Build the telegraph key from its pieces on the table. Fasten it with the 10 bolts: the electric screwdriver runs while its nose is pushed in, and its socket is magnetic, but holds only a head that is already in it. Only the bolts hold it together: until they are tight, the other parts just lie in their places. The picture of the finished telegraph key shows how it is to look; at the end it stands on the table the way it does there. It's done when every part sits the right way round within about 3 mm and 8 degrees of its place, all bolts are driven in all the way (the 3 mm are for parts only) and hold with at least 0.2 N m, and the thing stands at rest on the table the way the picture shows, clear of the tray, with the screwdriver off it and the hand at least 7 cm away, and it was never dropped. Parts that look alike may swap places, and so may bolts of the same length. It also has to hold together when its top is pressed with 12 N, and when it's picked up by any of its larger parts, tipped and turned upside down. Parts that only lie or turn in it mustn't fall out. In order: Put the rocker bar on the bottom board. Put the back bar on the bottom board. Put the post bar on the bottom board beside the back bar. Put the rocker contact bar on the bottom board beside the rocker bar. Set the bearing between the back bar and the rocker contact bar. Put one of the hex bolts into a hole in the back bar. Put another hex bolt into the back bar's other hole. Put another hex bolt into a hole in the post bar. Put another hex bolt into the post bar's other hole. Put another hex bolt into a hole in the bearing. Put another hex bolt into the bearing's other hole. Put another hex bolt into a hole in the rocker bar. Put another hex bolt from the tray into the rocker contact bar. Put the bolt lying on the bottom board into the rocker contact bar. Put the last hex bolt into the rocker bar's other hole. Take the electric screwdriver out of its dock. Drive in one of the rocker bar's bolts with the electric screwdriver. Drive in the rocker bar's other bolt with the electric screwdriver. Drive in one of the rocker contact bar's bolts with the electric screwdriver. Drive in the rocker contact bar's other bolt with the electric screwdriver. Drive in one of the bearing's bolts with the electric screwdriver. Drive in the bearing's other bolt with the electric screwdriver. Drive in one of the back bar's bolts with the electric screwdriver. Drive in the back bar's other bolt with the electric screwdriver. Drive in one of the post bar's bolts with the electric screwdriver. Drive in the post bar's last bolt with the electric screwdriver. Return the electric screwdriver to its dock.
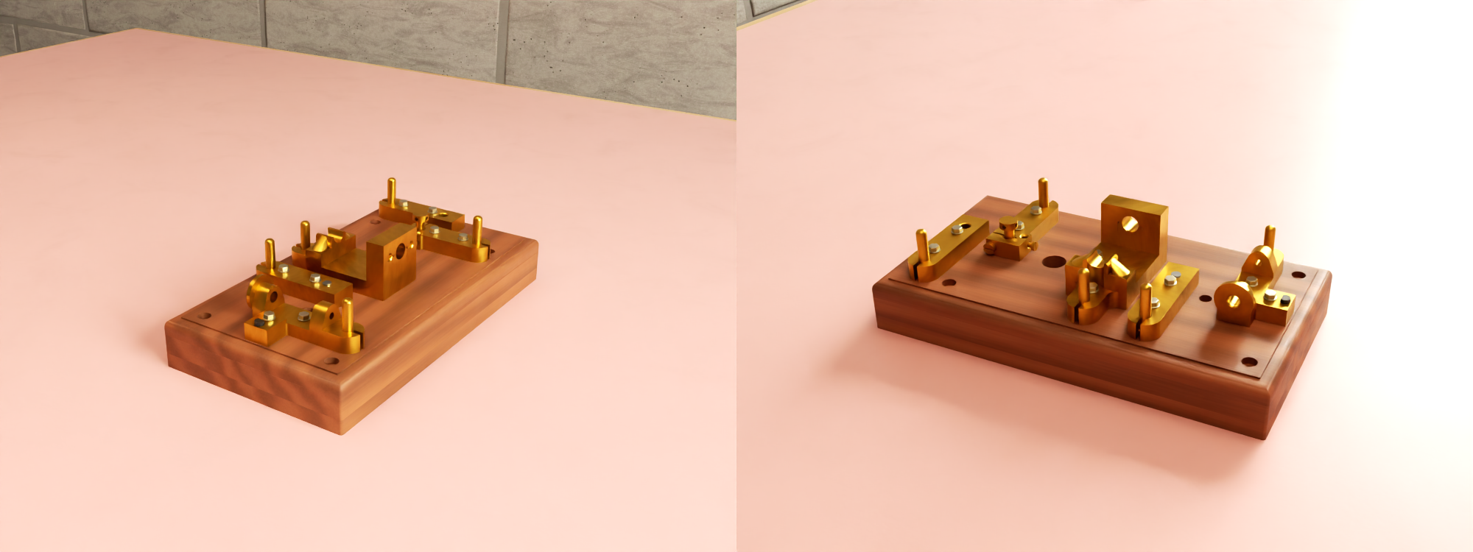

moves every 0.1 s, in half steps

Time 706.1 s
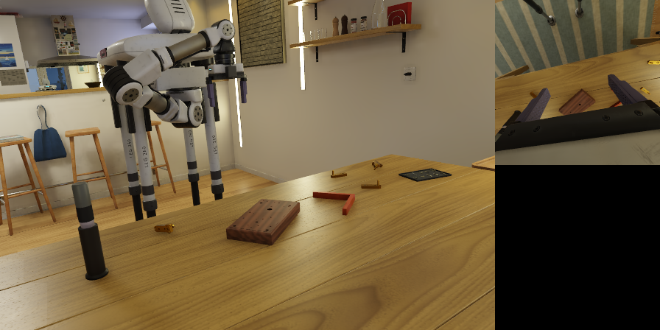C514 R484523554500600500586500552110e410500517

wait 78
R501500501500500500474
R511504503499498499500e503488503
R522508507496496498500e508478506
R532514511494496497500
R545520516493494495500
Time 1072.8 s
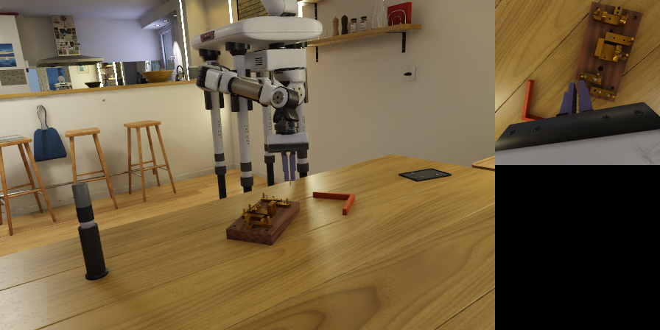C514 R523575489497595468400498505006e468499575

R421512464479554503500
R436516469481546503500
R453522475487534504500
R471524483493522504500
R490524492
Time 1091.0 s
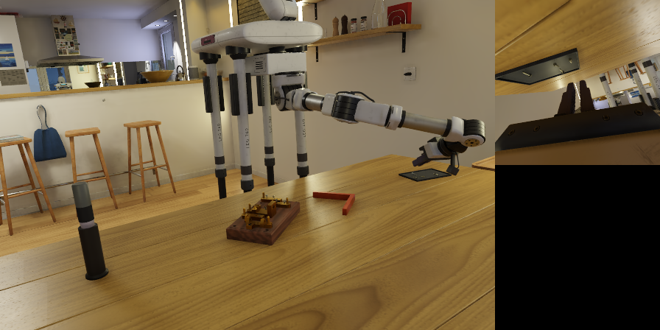C514 R644586554467556576406489467010e581532540

R499542499
R499546499
R500534500
R500520500
R500514500
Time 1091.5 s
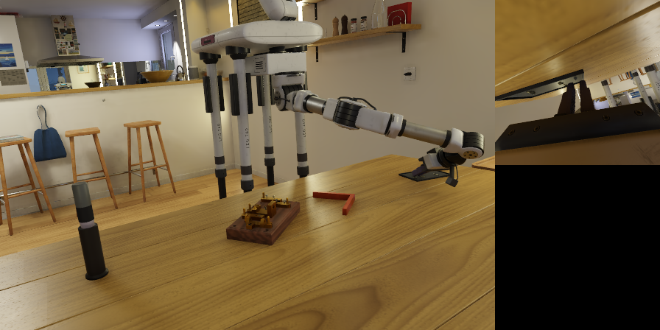C514 R644595554467556576406489467010e583537541

R500510500
R500506500
R499504499
R500502500500500500497
R500502500500500500507
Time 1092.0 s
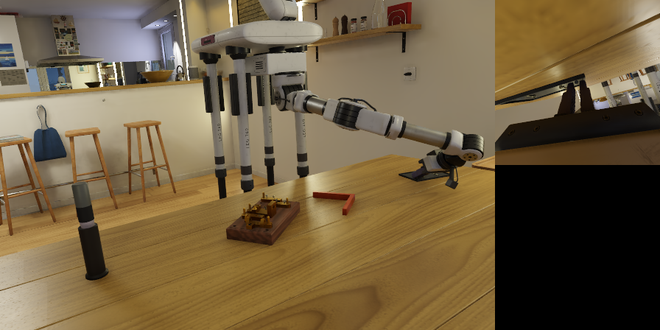C514 R644597554467556576406489467010e583538541

hold
R500500500500500500497
hold
hold
R500500500500500500507
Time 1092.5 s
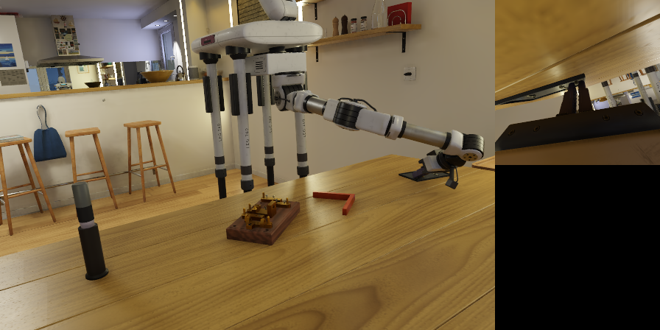C514 R644597554467556576406489467006e583538541

R500500500500500500507
hold
hold
hold
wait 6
Re496514501
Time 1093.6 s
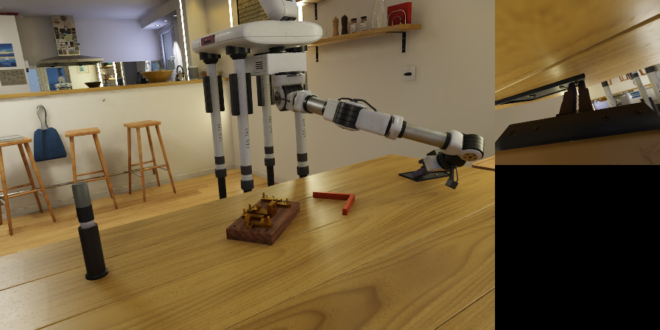C514 R644597554467556576406489467006e583538541

hold
hold
hold
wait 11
R500492500
R499480499
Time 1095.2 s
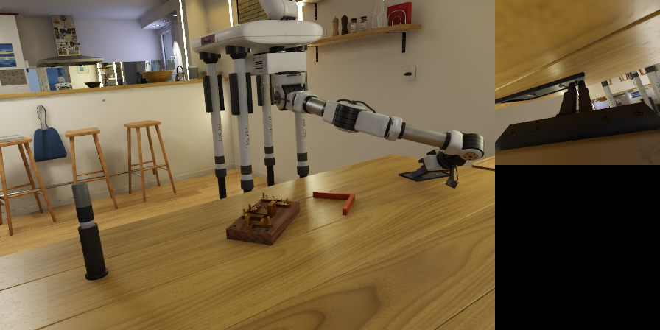C514 R644596554467556576406489467006e583539542

R499464499
R500452500
R492444494497504500500
R477436486494510497500
R456442472490518495500
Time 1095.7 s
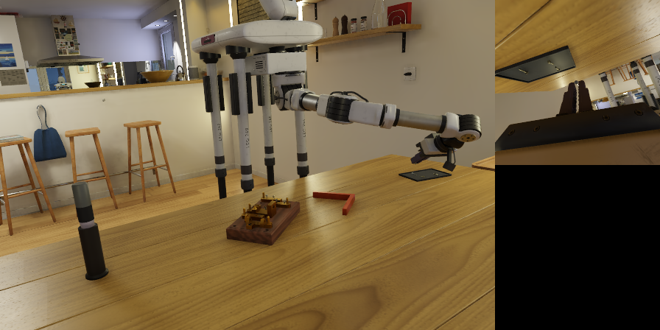C514 R640581552472559576404490473006e575531537

R437458460483528496500
R426474457479534495500
R421482458478536496500
R420486457477536499500
R417488451477536499500
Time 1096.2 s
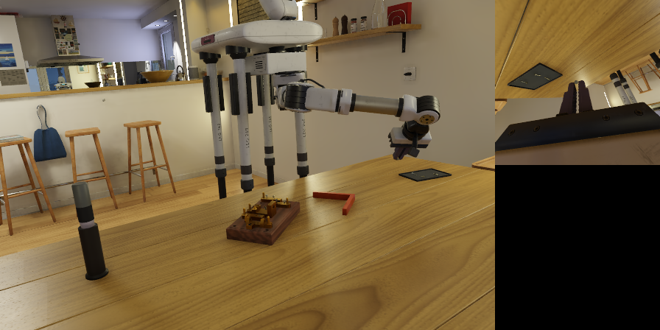C514 R620575540497574567401491506006e541519531

R415492448476536500500
R409494448476538503500
R406496447476538506500
R406500447477538507500
R409502450477538510500
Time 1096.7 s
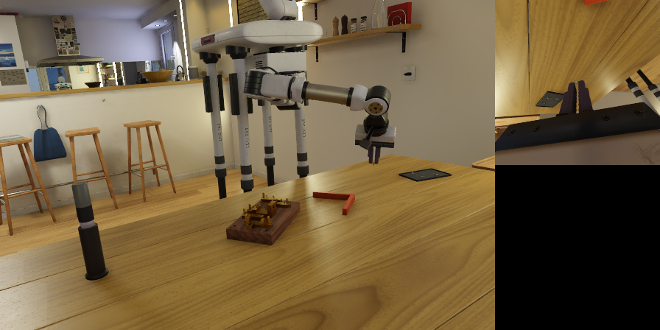C514 R595575526514588546410492543006e510507539

R413500452475538512500
R415498451477538513500
R412498451480538513500
R409500450481538515500e453468543
R408502449481540518500e454488539
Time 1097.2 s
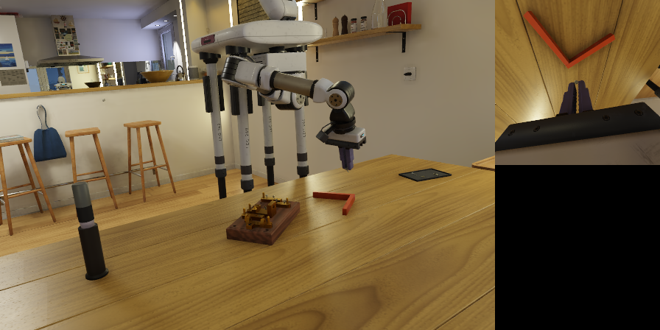C514 R571574512515597521433494574006e493496551

R409504450483540520500e460496534
R410504452485540522500e465504527
R413500452485540522500
R413498452486538523500e481500518
R412496451489538524500e488504511
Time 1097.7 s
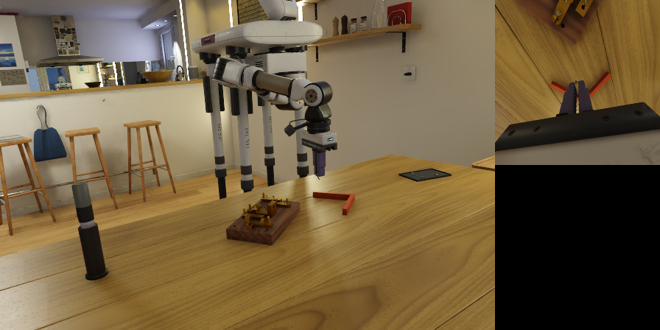C514 R549574501501600506462495593006e485496558

R410500449492540524500
R409500448493540525500
R410502446495540527500e508510488
R412502448496540528500e508526482
R410504452497540527500
